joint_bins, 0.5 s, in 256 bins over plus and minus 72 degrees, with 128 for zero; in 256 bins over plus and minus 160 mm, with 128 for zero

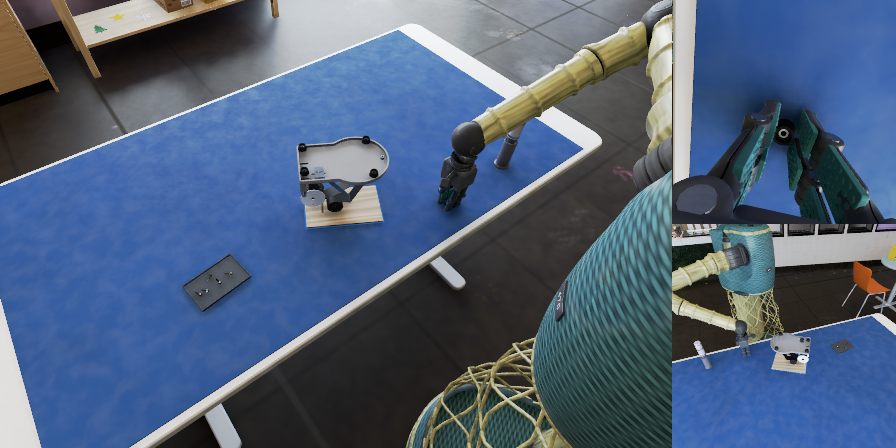R joints 105 93 38 128 -115 -62 -14, 406 -489 19, 0 1 -100, 82 -58 0, 20. Torso joints 729. Base. Camera 395 410 981, 23 -57 -79, -92 -38 0

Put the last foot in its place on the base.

134 135 136 134 134 114 123 24 128 128 128 128
